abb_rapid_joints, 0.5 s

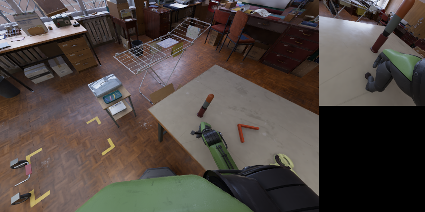R joints -20 26 120 -66 48, 382 -295 783, 6 6 -100, 86 -51 2, 18, tips 16 24 107, 17 70 108, 6 44 74, -10 41 66. Torso joints 721. Base. Head -5 54. Camera 123 -7 1467, 59 -5 -81, -9 -100 0
MoveAbsJ [-20.2,25.5,119.8,-66.5,48.2], vmax, fine, tool0;
g_MoveTo 17.9;
Set_thumb [16.5,24.0,107.0];
Set_index [16.8,70.1,107.9];
Set_middle [6.1,43.7,74.1];
Set_ring [-9.8,40.5,66.0];
Set_torso [721.1];
Set_base [0.0,0.0,0.0];
Set_head [-4.9,53.9];

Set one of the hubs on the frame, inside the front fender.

MoveAbsJ [-20.6,26.5,120.4,-67.4,41.2], vmax, fine, tool0;
g_MoveTo 18.2;
Set_thumb [16.3,23.5,107.3];
Set_index [16.5,70.1,107.8];
Set_middle [5.7,43.8,73.9];
Set_ring [-9.8,40.5,66.1];
